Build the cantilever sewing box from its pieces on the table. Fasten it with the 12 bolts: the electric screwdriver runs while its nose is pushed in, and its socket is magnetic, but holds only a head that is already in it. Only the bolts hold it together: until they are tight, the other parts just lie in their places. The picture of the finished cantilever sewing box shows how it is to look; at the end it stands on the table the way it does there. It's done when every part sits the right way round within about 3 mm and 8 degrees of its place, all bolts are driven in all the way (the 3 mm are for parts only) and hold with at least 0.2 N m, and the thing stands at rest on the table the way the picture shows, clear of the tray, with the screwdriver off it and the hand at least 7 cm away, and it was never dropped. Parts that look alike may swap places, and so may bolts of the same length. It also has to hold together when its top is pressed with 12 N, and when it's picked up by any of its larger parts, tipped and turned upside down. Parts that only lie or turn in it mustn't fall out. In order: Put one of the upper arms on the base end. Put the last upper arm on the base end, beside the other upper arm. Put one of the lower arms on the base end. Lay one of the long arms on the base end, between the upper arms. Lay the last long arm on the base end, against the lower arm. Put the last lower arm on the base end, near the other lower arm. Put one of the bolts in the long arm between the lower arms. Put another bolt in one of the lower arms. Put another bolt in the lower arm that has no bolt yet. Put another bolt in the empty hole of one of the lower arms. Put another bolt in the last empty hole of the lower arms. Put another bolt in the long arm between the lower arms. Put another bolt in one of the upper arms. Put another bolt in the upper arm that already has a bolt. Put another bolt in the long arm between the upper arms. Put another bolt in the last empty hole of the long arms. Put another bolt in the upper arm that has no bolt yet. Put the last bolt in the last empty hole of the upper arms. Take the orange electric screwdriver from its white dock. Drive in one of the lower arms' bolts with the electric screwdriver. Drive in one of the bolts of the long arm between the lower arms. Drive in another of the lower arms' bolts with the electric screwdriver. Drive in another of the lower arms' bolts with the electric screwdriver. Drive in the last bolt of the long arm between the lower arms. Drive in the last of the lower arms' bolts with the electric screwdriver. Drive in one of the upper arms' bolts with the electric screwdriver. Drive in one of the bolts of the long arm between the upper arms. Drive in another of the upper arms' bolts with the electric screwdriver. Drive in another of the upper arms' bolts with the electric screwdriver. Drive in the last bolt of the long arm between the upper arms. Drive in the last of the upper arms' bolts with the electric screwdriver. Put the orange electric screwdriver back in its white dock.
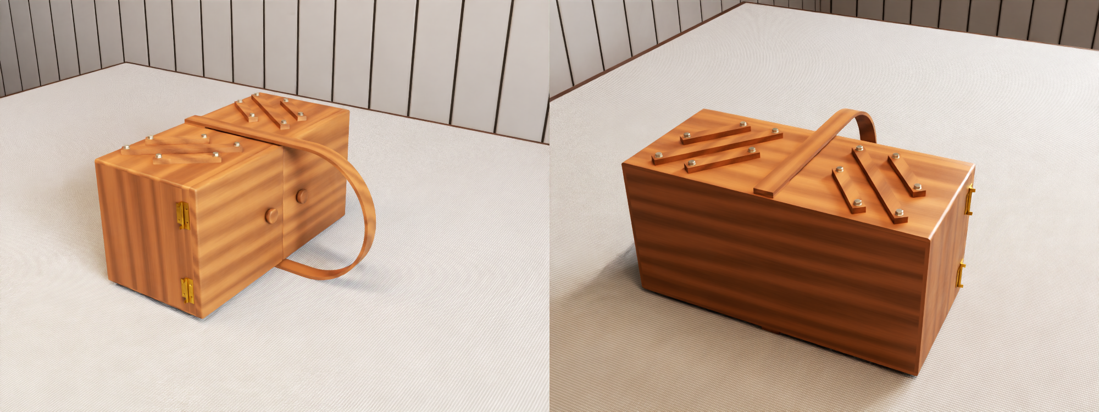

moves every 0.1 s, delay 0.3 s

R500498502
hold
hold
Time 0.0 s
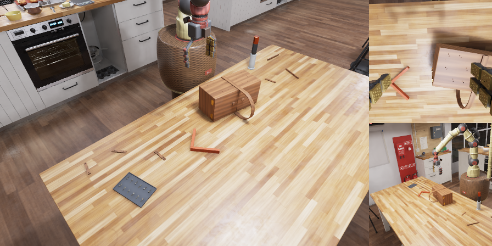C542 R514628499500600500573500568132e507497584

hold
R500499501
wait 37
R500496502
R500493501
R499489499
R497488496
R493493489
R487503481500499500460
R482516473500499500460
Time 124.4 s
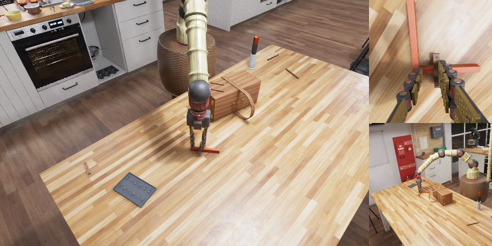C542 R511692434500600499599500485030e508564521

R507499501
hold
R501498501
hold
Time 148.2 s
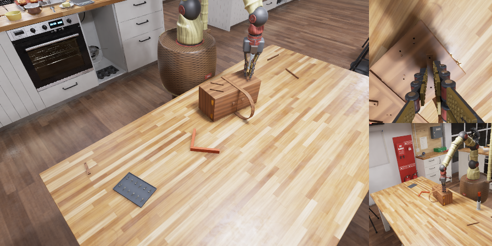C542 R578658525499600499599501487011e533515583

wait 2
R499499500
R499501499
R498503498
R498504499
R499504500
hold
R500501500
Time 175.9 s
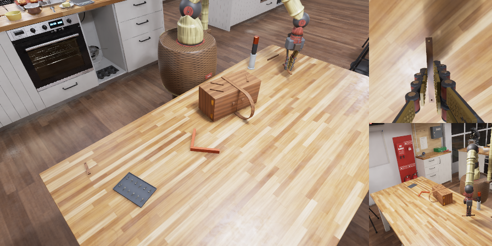C542 R654683584501600499600499503011e581540601

R455475471500521501500
R455473471500521501500
R455473470500521502500
R457473469500521502500
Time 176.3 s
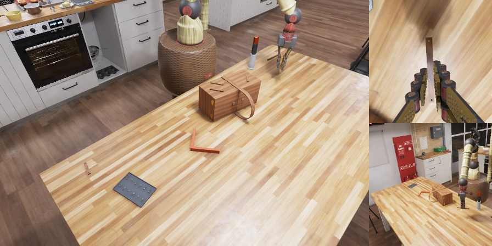C542 R636674573500600499597499474011e567529596

R457475468500521501500
R456476468499522501500
R454476469499522501500
R453478469499521501500
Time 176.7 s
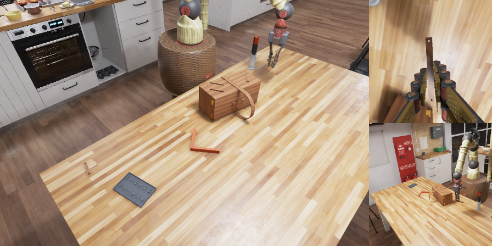C542 R619664561500600500585500447011e553520594

R452482468500521501500
R452490467500522501500
R451495467500523502500
R450498468499523502500
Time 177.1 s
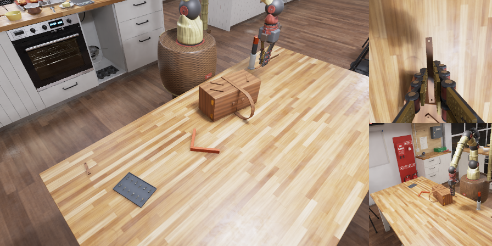C542 R601655549500600500565500424011e539513593

R449498469499523501500
R450498468499523501500
R451498466499523501500
R451498466500523501500
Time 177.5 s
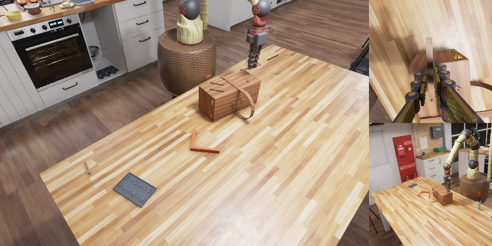C542 R582653536499600501538501408011e530511590

R450498468500523501500
R449499469499523502500
R450501469499522502500
R456503472499520501500
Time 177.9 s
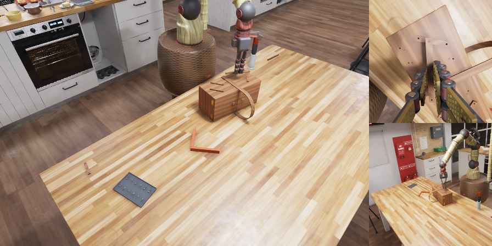C542 R563652523500600501507501400011e523511586

R465506476499516501500
R477510484499511501500
R487511490499507501500
R494509496
